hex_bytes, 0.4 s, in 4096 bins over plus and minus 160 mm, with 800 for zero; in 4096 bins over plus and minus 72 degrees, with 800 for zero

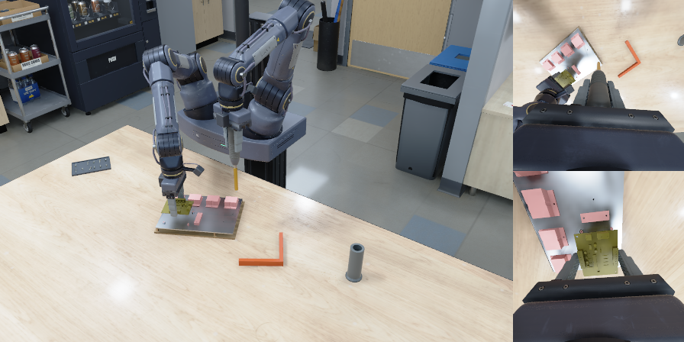R -272 927 1232, 0 100 0, -14 0 -99, 71. L -78 687 1197, 0 100 0, 69 0 -73, 31. Base. Camera 1007, -1 54 84, 100 2 0

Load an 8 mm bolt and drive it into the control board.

8018018437FE7F280070F800800800800800800FFF800800800
